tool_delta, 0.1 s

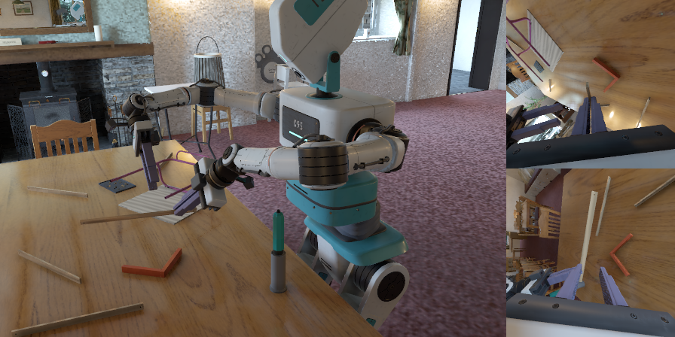R -290 465 1160, 28 71 -65, -29 71 65, 42. L -208 516 1082, -65 67 36, 22 62 -75, 4. Base. Camera 1477, -1 35 94, 100 2 0

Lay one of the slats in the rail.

R500500500 L516456507504498489496 B500500500
